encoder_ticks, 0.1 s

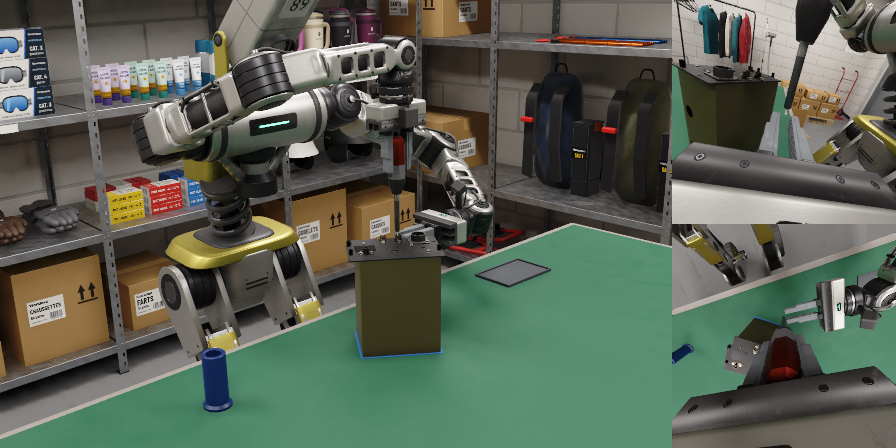R joints 114 -6 -88 82 -67 92 -85, 339 117 1067, 0 0 -100, 8 100 0, 33. L joints 22 62 -49 103 -23 62 -108, 340 133 917, -8 -100 0, -100 8 0, 13. Torso joints 385. Base. Camera 1395 -954 1420, -72 62 -30, 66 75 -4
3341,1975,1046,2985,1291,3099,1075,33,2298,2758,1495,3217,1791,2758,821,13,385,0,0,2048

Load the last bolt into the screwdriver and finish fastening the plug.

3350,1982,1056,2971,1298,3115,1061,23,2307,2786,1504,3220,1775,2772,813,13,385,0,0,2048
